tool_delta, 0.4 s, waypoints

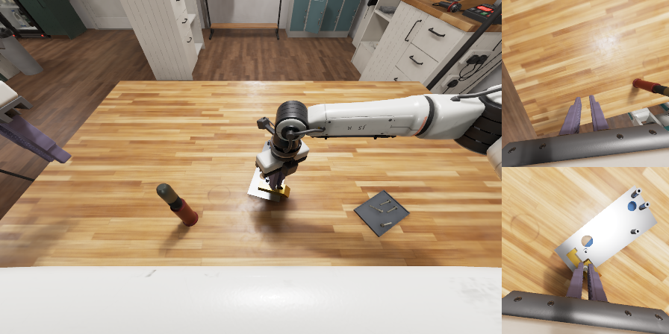R 79 477 266, 0 100 1, 89 0 45, 11. L -442 295 238, 0 100 0, 99 0 -14, 20. Base. Head 0 55. Camera 527, 0 82 57, 100 0 0

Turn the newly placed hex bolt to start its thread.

R499502502500499500496 L500500500 B500500500
